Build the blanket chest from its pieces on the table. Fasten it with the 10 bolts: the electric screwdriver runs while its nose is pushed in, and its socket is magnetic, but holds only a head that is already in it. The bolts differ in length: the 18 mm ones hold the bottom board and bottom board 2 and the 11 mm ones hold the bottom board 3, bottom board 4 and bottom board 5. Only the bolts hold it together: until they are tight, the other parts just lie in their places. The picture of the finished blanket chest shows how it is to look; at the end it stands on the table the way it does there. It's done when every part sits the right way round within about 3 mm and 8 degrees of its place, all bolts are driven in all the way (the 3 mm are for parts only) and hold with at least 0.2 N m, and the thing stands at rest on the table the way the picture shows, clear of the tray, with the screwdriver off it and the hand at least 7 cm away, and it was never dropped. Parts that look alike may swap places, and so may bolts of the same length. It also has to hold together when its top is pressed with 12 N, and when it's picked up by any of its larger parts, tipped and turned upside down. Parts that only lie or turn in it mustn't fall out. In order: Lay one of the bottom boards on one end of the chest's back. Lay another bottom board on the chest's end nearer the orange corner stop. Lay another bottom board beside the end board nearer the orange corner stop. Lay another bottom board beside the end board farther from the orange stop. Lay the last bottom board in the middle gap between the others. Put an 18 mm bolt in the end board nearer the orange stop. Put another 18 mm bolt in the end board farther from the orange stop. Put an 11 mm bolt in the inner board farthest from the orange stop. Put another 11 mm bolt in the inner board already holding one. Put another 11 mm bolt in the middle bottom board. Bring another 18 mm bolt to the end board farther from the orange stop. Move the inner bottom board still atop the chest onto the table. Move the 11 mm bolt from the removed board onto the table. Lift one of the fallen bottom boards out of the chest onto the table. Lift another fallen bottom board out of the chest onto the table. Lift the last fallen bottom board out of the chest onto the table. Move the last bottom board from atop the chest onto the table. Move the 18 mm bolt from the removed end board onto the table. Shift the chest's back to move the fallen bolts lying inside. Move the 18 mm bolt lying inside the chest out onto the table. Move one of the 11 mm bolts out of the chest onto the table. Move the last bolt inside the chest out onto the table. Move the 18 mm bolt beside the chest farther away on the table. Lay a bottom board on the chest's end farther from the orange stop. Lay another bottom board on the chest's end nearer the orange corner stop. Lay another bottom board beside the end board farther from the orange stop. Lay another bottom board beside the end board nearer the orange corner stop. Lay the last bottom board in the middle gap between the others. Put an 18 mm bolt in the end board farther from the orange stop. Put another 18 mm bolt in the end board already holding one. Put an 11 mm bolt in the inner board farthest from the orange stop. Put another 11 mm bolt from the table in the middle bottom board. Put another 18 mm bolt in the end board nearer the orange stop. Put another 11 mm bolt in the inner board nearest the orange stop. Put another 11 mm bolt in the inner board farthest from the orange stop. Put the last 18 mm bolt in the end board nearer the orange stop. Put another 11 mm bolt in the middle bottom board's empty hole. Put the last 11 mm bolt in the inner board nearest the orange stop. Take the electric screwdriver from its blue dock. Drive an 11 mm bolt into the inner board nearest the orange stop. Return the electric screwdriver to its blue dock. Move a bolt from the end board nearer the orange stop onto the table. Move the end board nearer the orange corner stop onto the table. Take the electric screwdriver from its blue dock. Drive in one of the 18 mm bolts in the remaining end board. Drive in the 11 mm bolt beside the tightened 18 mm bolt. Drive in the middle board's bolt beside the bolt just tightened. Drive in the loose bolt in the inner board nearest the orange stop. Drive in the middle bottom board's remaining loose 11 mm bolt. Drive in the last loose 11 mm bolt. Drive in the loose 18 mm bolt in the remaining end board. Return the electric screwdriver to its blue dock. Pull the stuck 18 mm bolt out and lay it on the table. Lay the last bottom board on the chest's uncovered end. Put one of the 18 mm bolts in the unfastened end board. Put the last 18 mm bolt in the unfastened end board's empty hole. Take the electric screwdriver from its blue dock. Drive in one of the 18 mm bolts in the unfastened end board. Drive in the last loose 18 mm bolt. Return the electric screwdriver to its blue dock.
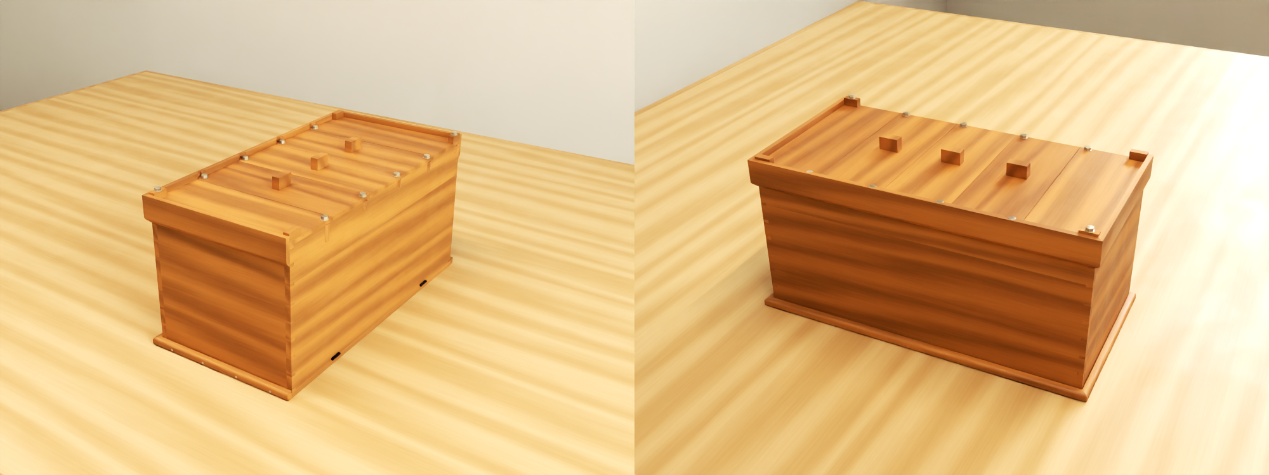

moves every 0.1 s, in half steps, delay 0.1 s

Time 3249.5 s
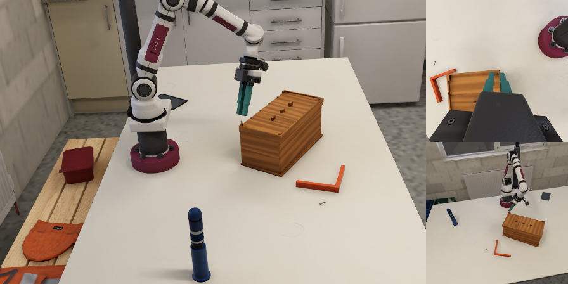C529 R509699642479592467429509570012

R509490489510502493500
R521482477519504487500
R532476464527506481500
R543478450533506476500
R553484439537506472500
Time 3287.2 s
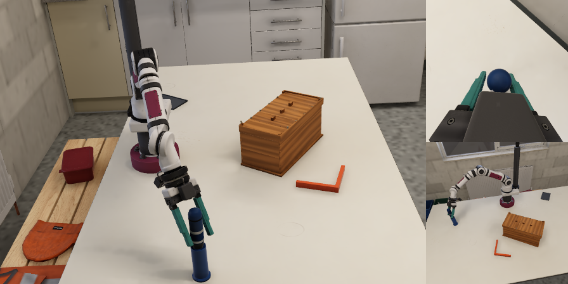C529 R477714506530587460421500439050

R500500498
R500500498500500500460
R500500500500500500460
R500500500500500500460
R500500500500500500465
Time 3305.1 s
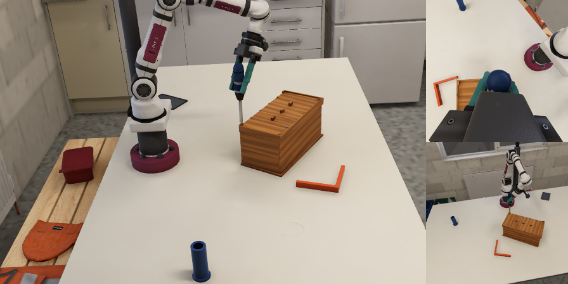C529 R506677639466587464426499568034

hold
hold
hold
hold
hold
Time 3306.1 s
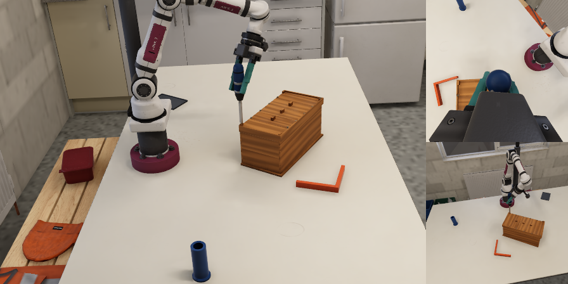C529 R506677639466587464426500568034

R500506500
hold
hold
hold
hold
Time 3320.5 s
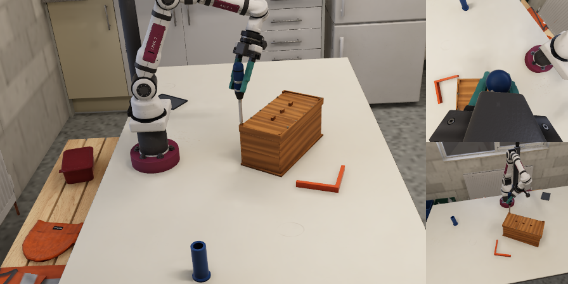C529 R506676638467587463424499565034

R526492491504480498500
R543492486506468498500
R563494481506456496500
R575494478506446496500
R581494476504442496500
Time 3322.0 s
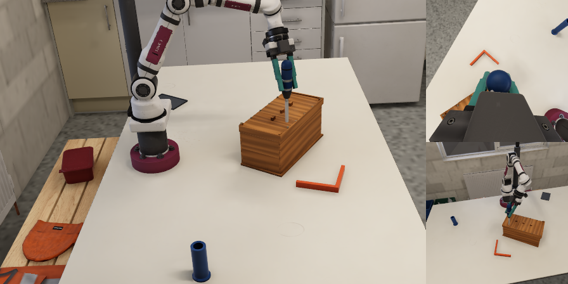C529 R545672626514587453404499470034

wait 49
R500502500
R500508500
R502516500
R502520500
R502516498
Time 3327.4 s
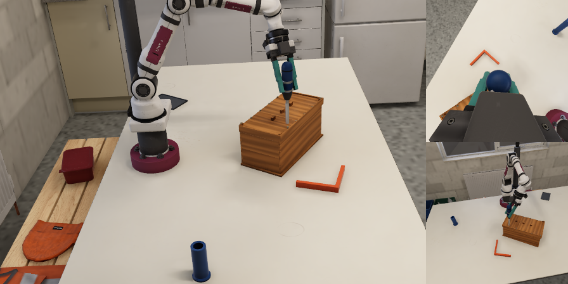C529 R545674626514587453404499470034

R500508498
R498504498
R498504500
R498506500
R500508498
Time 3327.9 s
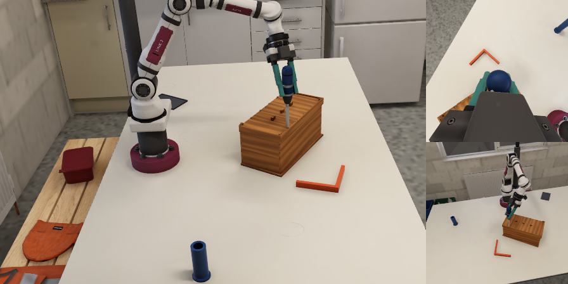C529 R545677626514587454404500470034

R502508498
R500508498
R500510498
R500510500
R500512500
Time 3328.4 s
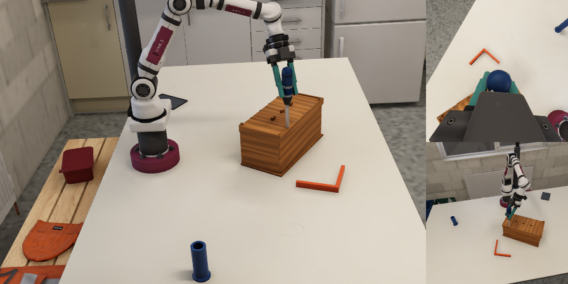C529 R545678626514588454404500470034

hold
R500512498
hold
hold
hold
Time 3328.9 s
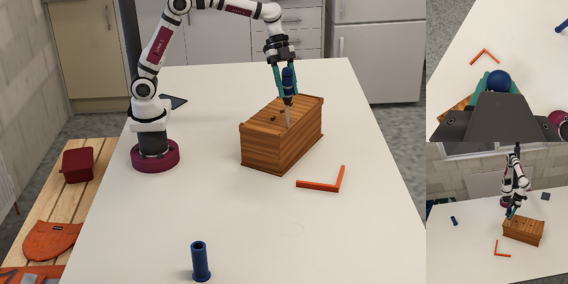C529 R545678626514587453404500470034

hold
hold
hold
hold
hold
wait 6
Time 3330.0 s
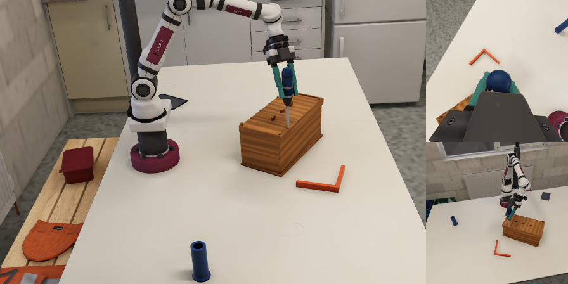C529 R545678626514587453404499470034

hold
hold
hold
hold
hold
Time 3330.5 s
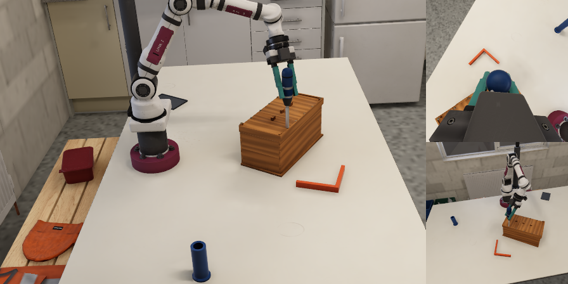C529 R545678626514587453404499470034

R500508500
hold
R500508500
hold
hold
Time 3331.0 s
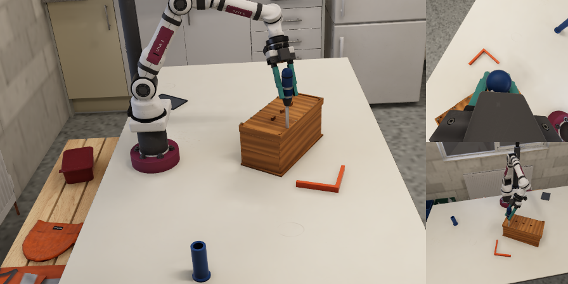C529 R545679626514587453404499470034

hold
R500508498
hold
R500508500
hold
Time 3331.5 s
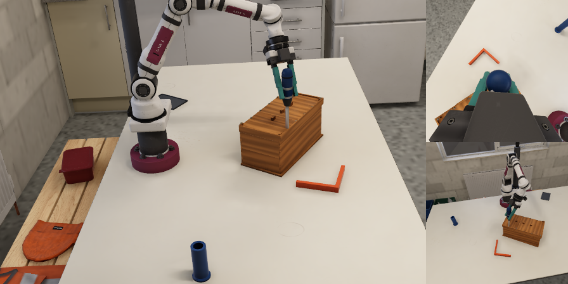C529 R545679626514587453404499470034

R500508500
hold
hold
R500508498
hold
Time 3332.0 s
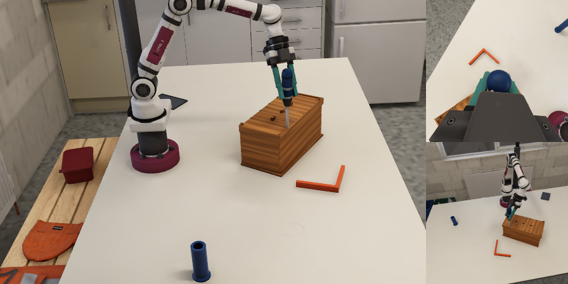C529 R545679626514587453404499470034

R500508498
hold
R500508500
R502510500
hold
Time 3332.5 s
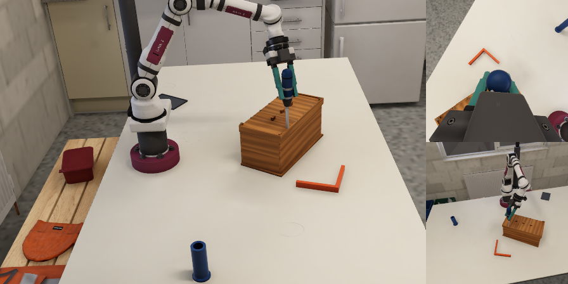C529 R545679626514587453404500470034

hold
hold
hold
hold
hold
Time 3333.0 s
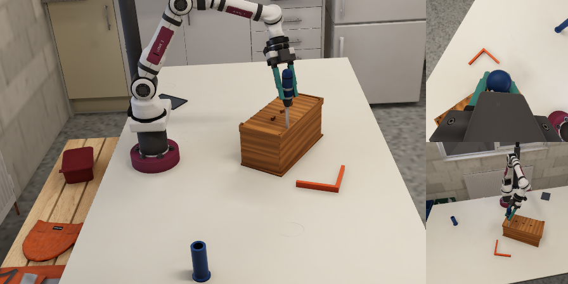C529 R545679626514587453404499470034

hold
hold
hold
hold
hold
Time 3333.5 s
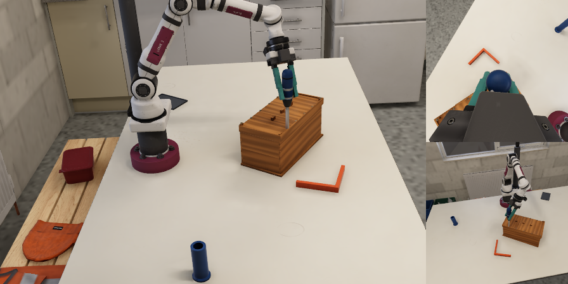C529 R545680626514587453404499470034

hold
hold
hold
hold
hold
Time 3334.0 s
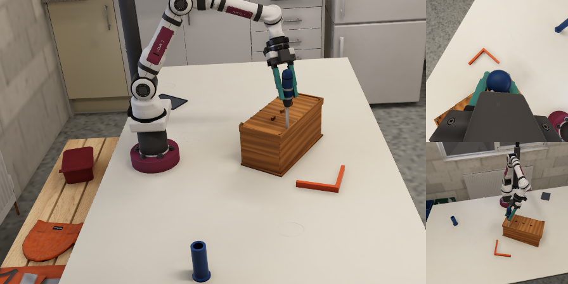C529 R545680626514587453404499470034

hold
hold
hold
hold
hold
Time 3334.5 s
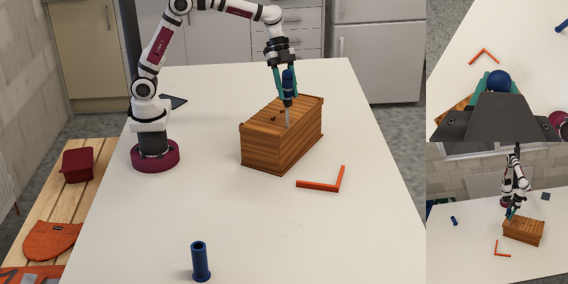C529 R545680626514587453404499470034

hold
hold
hold
hold
hold
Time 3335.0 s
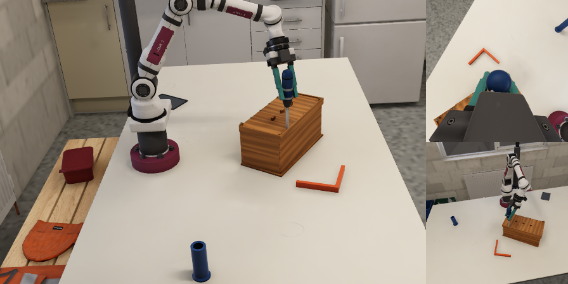C529 R545680626514587453405499470034

hold
hold
hold
hold
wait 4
R502502500500498498500
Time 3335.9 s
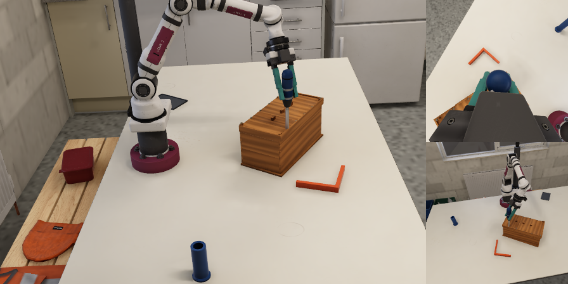C529 R545680626514587453404499470034

R502498500500494498500
R502492500500494498500
R500488500500496498500
R500486500
R500488500
